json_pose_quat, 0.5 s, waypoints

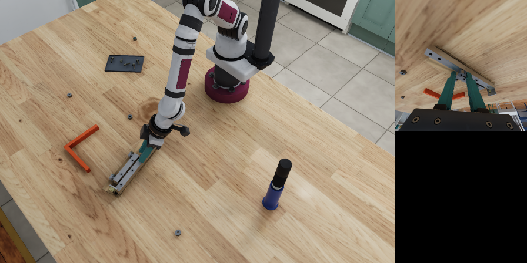R 439 44 44, 34 -29 -90, 64 77 0, 25. Camera 710 585 940, -41 -43 -80, -72 69 0
{"arm": {"position": [0.439, 0.044, 0.044], "rotation": [0.213, 0.332, 0.915, -0.079], "gripper": 0.025}}

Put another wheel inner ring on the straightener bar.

{"arm": {"position": [0.439, 0.019, 0.065], "rotation": [0.208, 0.345, 0.912, -0.080]}}
